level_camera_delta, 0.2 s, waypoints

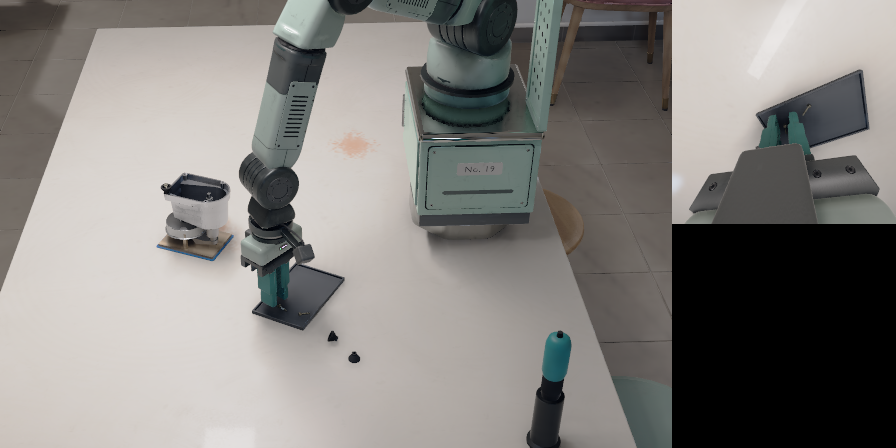R -108 1065 1322, 0 100 0, 66 0 75, 16. Camera 1091, 0 57 82, 100 1 0

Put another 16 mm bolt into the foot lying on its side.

R500504498500500500500
